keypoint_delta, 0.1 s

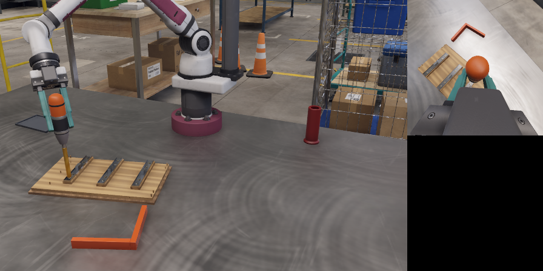R -343 385 922, 28 80 -52, -89 1 -45, 34. Camera 1318, 0 41 91, 100 1 0

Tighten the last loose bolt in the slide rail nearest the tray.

R500501500470502486531501517
